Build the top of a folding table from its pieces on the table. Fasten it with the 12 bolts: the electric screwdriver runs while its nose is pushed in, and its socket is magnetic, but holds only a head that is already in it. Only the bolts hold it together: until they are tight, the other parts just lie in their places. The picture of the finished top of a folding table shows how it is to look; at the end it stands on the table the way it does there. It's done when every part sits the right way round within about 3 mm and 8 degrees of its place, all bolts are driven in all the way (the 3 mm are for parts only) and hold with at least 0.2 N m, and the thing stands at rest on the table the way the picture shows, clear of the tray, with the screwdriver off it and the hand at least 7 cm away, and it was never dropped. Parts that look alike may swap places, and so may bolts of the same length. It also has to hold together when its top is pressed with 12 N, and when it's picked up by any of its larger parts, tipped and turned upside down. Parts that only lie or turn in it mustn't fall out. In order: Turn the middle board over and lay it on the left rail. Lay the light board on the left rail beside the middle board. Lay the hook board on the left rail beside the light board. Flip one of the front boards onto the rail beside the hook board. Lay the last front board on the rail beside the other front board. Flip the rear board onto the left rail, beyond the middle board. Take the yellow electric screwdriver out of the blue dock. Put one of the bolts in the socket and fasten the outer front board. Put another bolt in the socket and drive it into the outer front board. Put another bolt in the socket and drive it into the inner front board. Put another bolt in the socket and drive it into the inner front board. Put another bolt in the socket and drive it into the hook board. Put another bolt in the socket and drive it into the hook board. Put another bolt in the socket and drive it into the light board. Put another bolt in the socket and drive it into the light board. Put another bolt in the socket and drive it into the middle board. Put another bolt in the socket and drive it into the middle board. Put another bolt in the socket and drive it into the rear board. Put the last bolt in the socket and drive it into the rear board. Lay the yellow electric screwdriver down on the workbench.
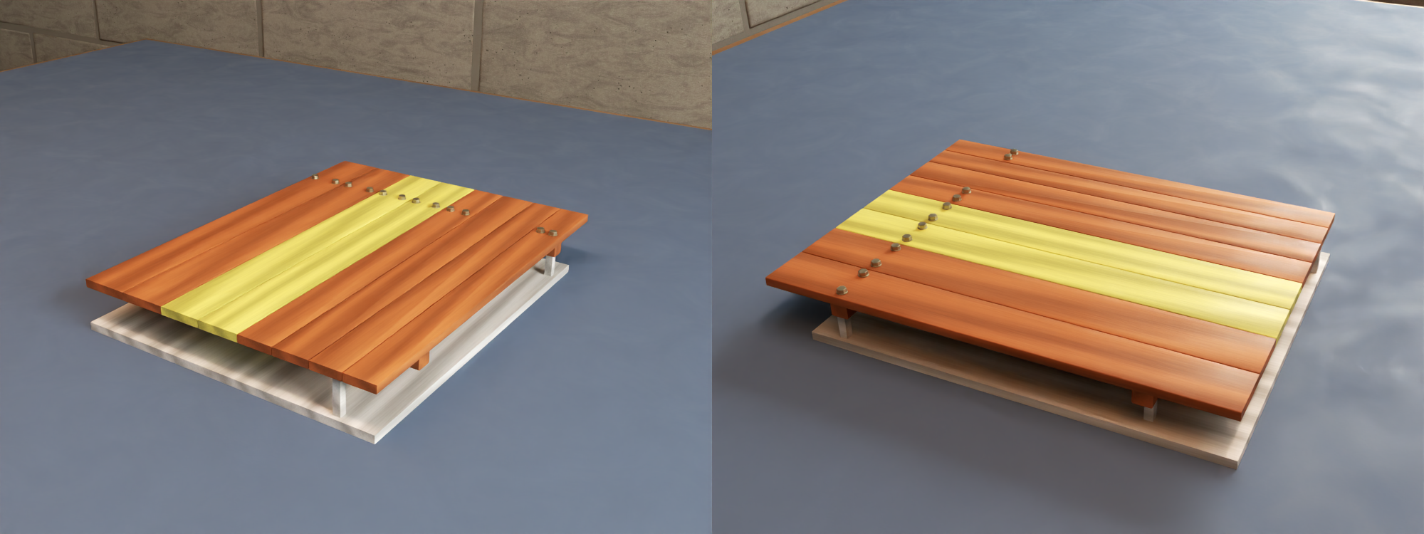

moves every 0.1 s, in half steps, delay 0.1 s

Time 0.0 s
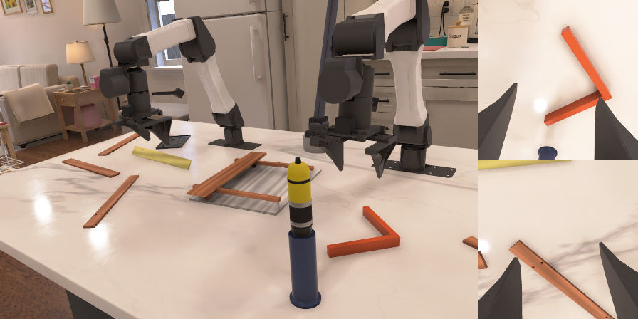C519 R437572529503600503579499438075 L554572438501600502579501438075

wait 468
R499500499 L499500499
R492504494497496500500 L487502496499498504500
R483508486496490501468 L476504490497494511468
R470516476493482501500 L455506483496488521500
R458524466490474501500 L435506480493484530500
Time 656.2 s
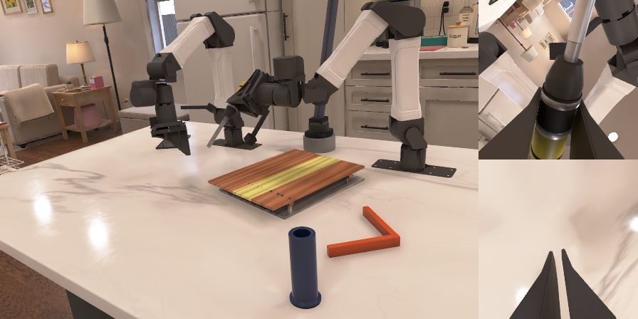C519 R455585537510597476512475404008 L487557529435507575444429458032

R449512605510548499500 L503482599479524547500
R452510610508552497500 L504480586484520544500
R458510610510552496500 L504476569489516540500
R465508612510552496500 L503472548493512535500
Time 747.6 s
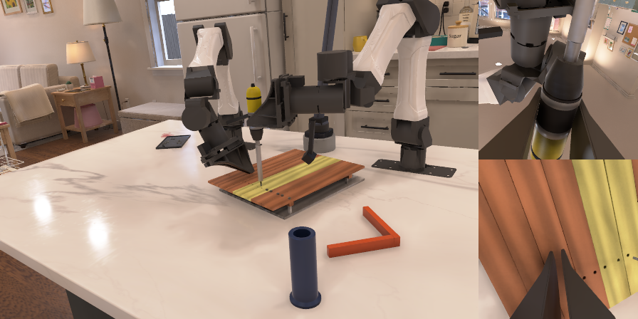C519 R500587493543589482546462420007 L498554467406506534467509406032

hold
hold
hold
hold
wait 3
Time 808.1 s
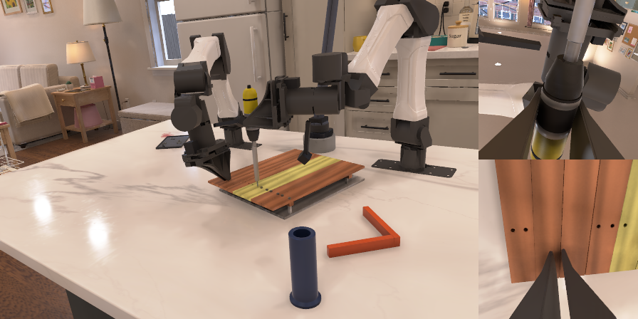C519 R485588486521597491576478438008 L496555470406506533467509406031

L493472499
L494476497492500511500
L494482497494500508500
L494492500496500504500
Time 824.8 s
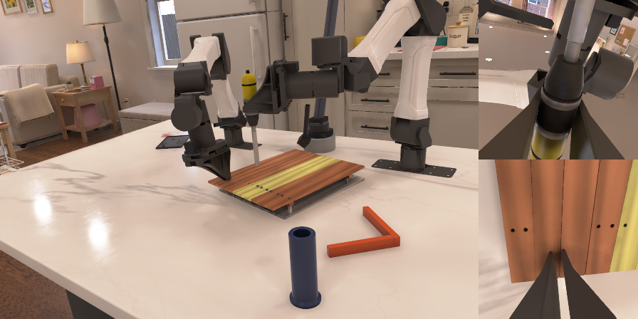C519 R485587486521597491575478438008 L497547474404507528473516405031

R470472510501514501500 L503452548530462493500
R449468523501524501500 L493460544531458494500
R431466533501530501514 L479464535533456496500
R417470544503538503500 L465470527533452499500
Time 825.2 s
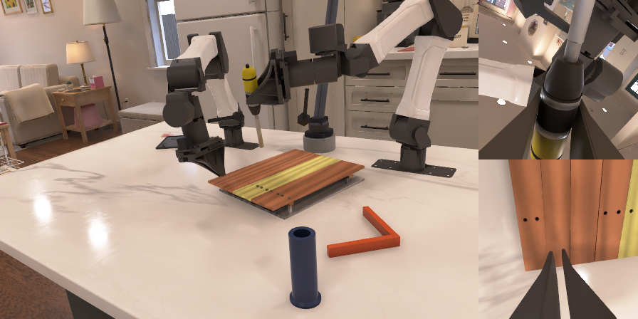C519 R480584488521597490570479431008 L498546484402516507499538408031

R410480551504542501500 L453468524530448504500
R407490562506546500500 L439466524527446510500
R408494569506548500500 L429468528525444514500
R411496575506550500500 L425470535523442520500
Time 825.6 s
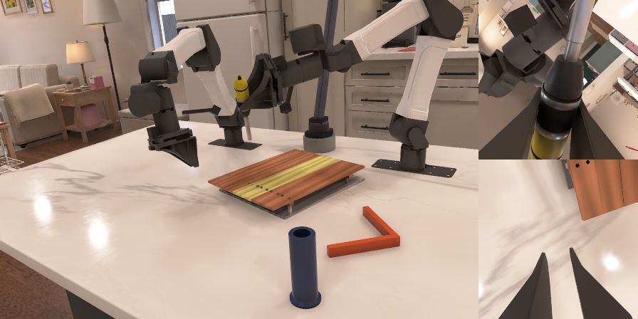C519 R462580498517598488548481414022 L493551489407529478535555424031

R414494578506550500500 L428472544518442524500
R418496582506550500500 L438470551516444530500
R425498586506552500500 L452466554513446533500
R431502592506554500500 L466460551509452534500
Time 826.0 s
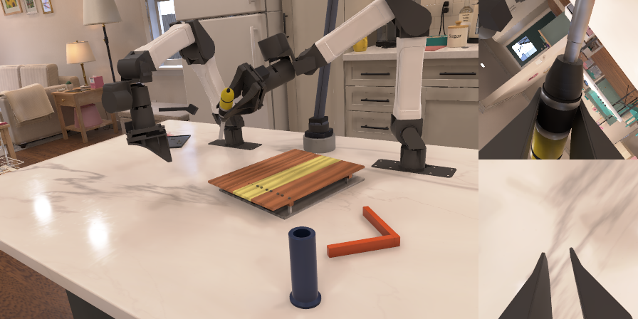C519 R445580513513598486516484402022 L482555497421531447559562449031

R434502595506554500500 L476458547504460533500
R438500599506556500500 L486458537503470531500
R444500602506556500500 L492458528503478528500
R452502608504558499500 L494458517
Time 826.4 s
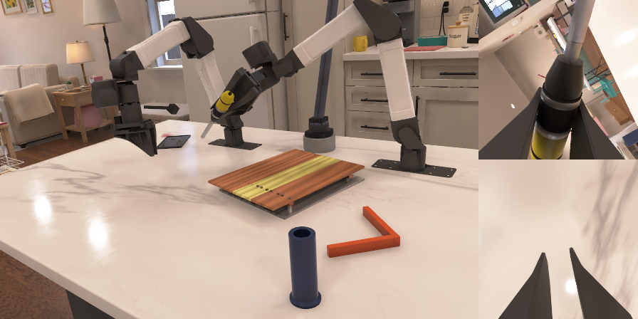C519 R431581531508599486478488403022 L479555505435523428564568465031

R456504609506560497500 L493460507504492518500
R463506610506560497500
R468506612506562497500
R479508615506562497500
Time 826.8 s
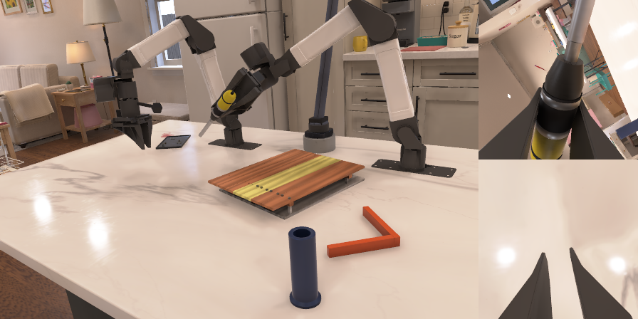C519 R422582553505599487441492419022 L480555508437521425563570467031

R485510615506564497500
R492510613504564496500
R494510613504564496500
R500510613504564496500
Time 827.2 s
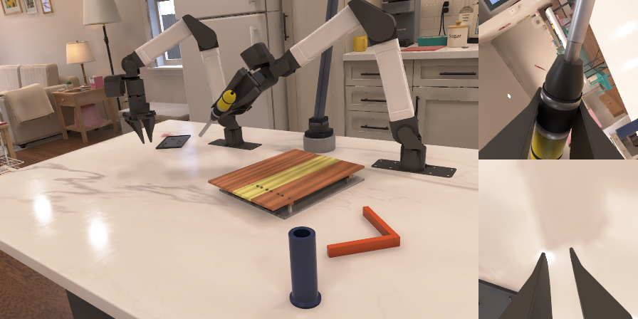C519 R418584575502599489412496452022 L480555507437521425563570467031

R509510613504564496500
R516510612504564496500
R523508607504564496500
R527510603504564496500
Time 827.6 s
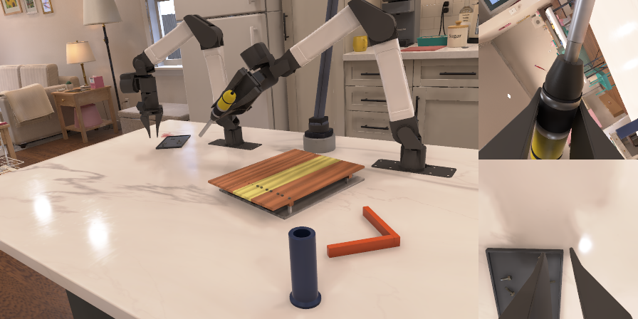C519 R419586597500600491400500495022 L480555507437521425563570467031

R530512598503560494500
R530518586503554494500
R528522574501546496500
R526526554501534496500
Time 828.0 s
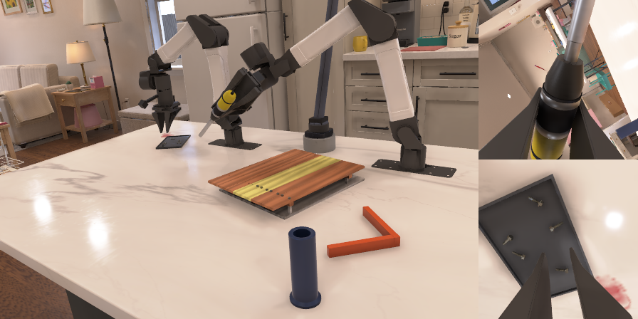C519 R425588616500600493407503536022 L480555507437521425563570467031

R520526537501524496500
R514526523501514496500
R507522510
R503514503
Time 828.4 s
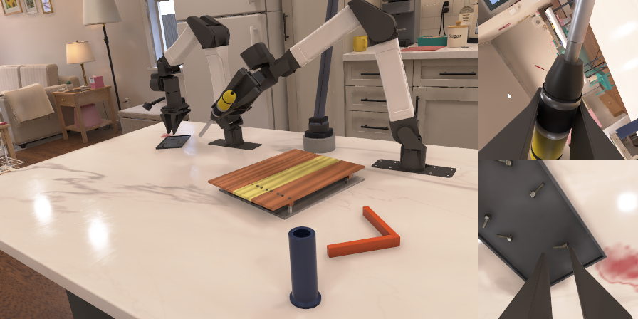C519 R428592624501600493415504552022 L480555507437521425563570467031

R501508501500502500500
hold
hold
hold
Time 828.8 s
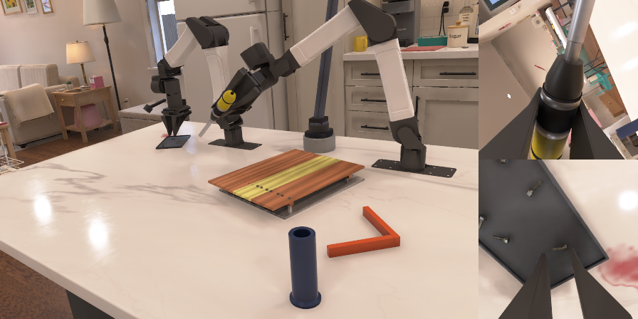C519 R429594625501600493415504553022 L480555507437521425563570467031

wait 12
R501506501
R501512501
R500516500500500500500
R500518500
R500516503
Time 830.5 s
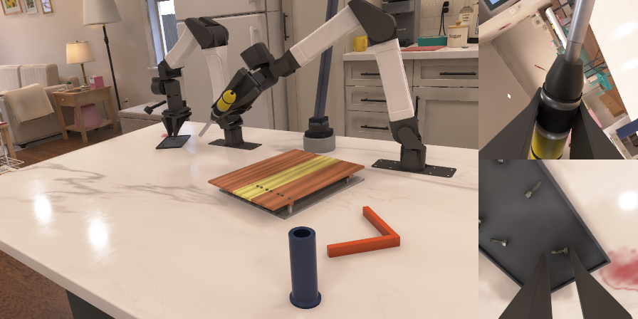C519 R428596624501600493415504552022 L480555507437521425563570467031

hold
hold
R501504499499500499500
hold
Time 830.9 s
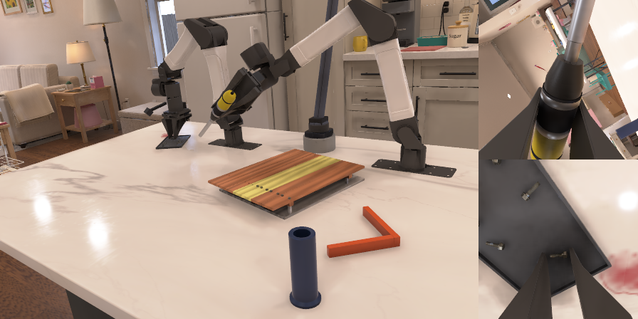C519 R428597625501600493415504552022 L480555507437521425563570467031

R501504501
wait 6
R500506500
R500508500
R500508500
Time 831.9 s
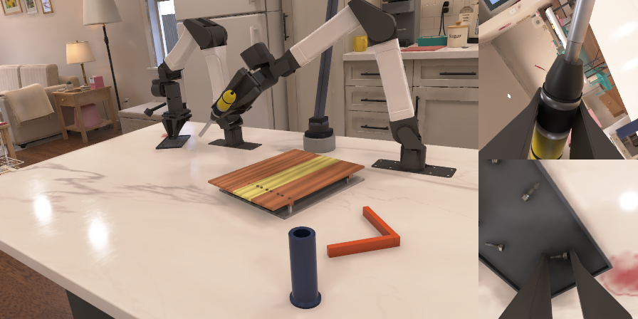C519 R428597625501600493415505552022 L480555508437521425563570467031

R500508500500500500497
hold
R503508497499500499497
hold
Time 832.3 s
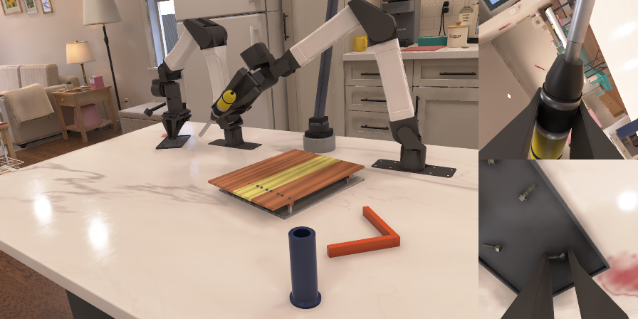C519 R428597625500600493415504552016 L480555508437521425563570467031

R504508499499500499497
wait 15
R503506497
R503504497
R504500499
R501490499
R500482497500496500500
R499476501501488501500
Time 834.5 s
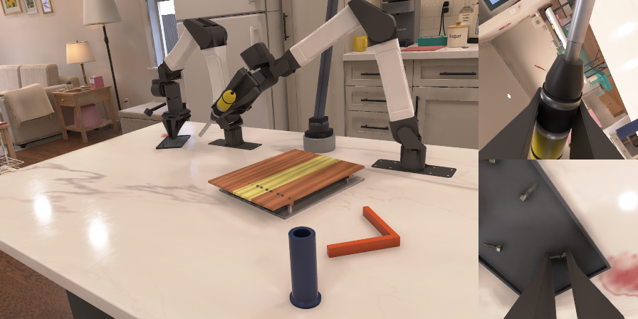C519 R428597624501600493415505552015 L480555508437521425563570467031

R497476500501476504500
R497482497500462506500
R500488494501450504500
R501492493501442504500
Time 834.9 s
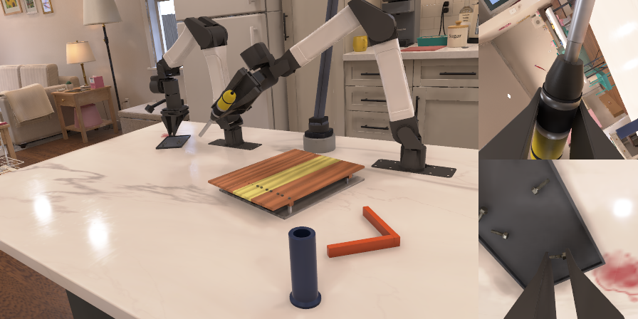C519 R428593624501600493408503539015 L480555508437521425563570467031

R501498493499438504500
R501502496497434503500
R501502499499434501500
R501500501500436503500
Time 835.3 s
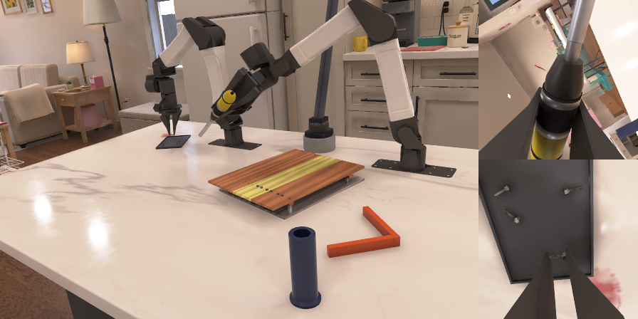C519 R429593623500600493400500497015 L480555508437521425563570467031

R500500503499438504500
R500504503499444504500
R500510503500454503500
R500514503500468500500
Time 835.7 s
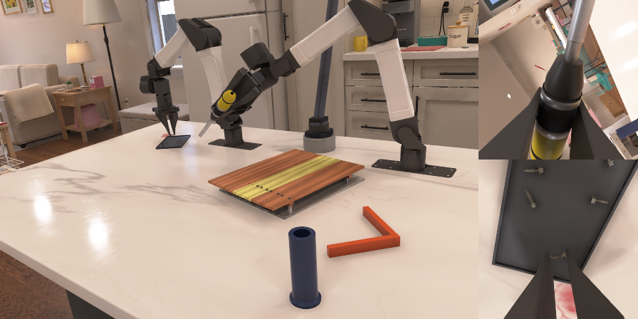C519 R429593624500600493410497457015 L480555508437521425563570467031

R499516501500480500500
R497518500
R497518500500496500500
R500516500
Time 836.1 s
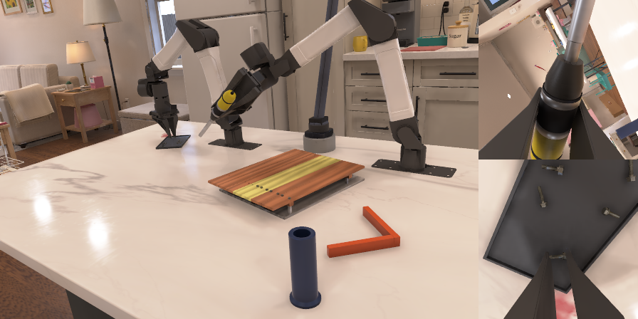C519 R429596624501600493418497443015 L480555508437521425563570467031

R503512500
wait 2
R501506499
hold
R501506499500498500505
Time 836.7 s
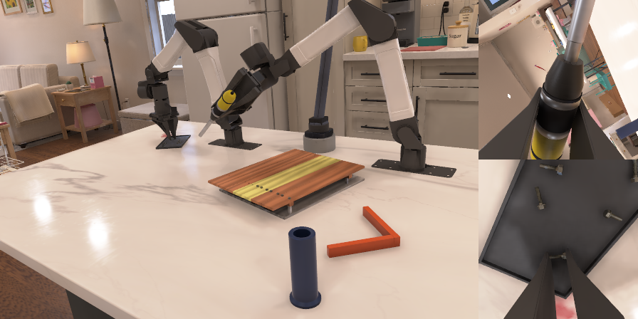C519 R429597624501600493418497443015 L480555508437521425563570467031

hold
hold
hold
R501506499
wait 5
R501502499
R501496499500498500497
R500486500
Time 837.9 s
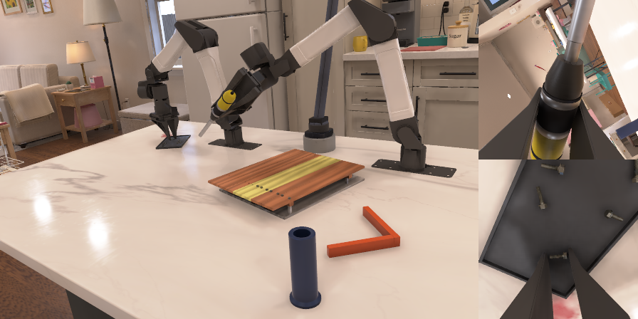C519 R429597624501600493418497442020 L480555508437521425563570467031

R501474504500500500497
R500470506500500503500
R500476506501502504500
R503486506501514501497
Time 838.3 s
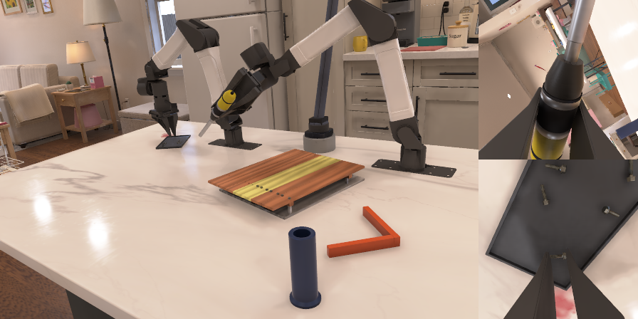C519 R429593624501600493418497443016 L480555508437521425563570467031

R500492503501530499500
R500494503501552499500
R500496500501572496500
R504498499500586494500
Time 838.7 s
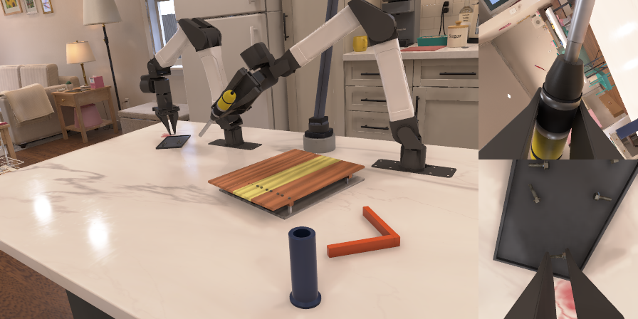C519 R429592625500600494406498465015 L480555508437521425563570467031

R503498500500590494500
R504498501501592493500
R503498500501590493500
R501500499500590494500
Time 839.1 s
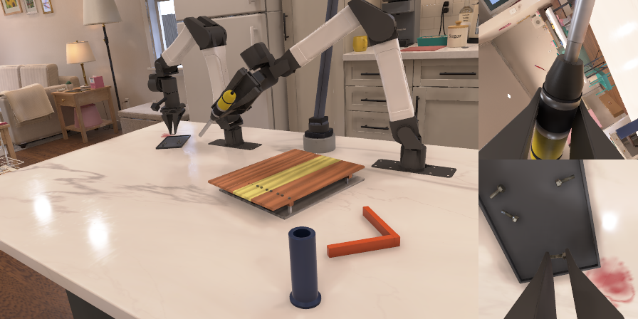C519 R429592625501600494404502527015 L480555508437521425563570467031

R503500500500590494500
R503500500501578496500
R501498501501560496500
R501502501500538497500
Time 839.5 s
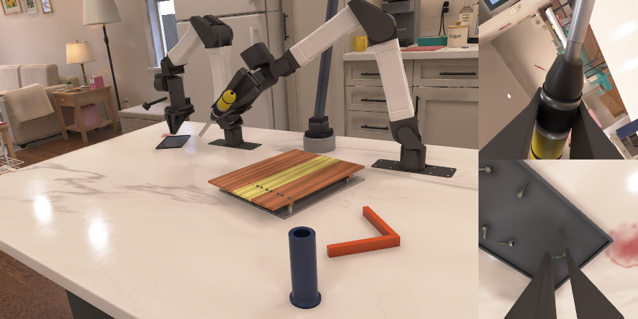C519 R430592625500600493433505574015 L480555508437521425563570467031

R500508497
R503512494499504499500
R500510494
hold
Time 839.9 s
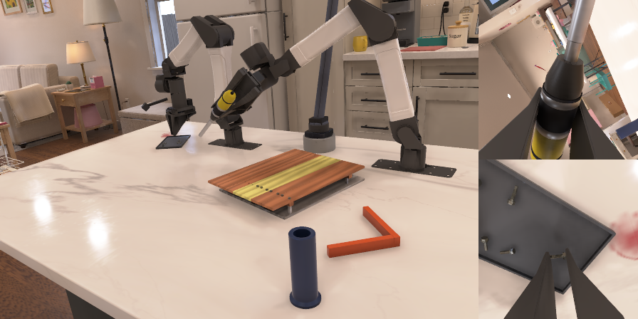C519 R430593624501600493442507582015 L480555508437521425563570467031

hold
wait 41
R500502497499496501500
R500498492499490501500
R500494486499480501500
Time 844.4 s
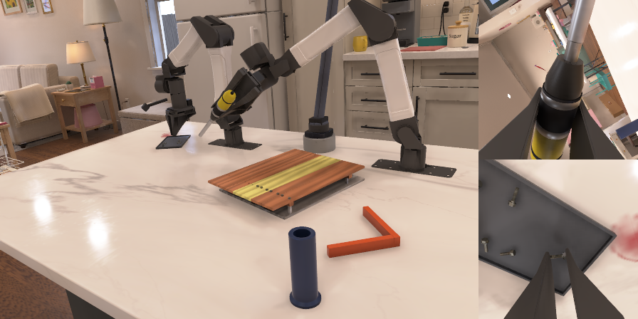C519 R430594624501600493442506581015 L480555508437521425563570467031

R501486484500472503500
R500478480501458504500
R500474475501448504500
R503474472500442506500
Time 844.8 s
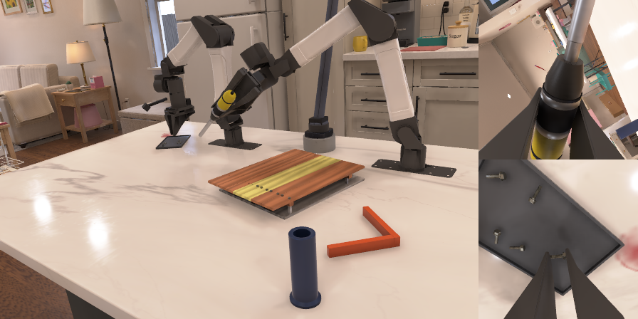C519 R430592621501600493427506568015 L480555508437521425563570467031

R506476472500438506500
R510480473500436506500
R511484475499434504500
R511488477500434503500
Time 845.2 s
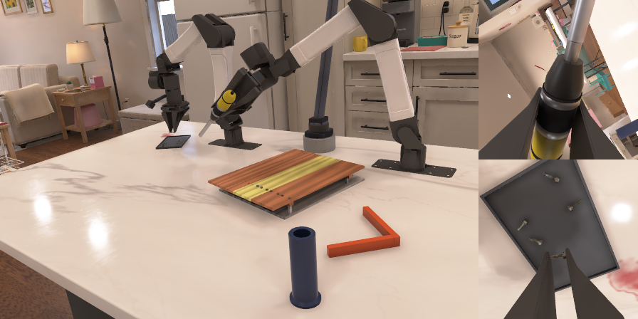C519 R431588615501600493406504533015 L480555508437521425563570467031

R510490479500436506500
R511494480499436504500
R516496482499436504500
R516498484499436504500
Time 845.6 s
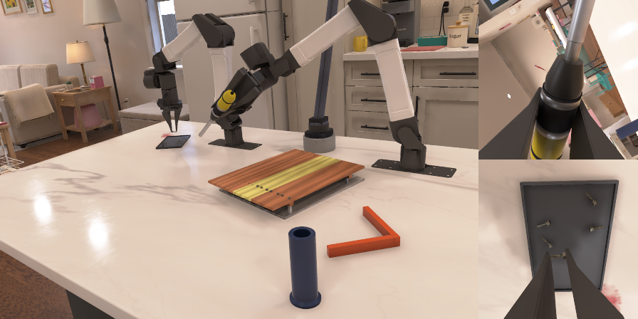C519 R434587611502600493401501489015 L480555508437521425563570467031

R516498487500436503500
R514500489500436503500
R510502490499436504500
R510504493497436503500
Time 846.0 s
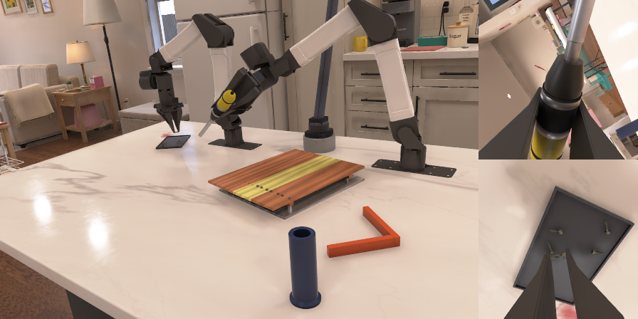C519 R436587609502600494415498447015 L480555508437521425563570467031

R510506496497436503500
R507508496497434503500
R503508497499434504500
R501508499499436504500
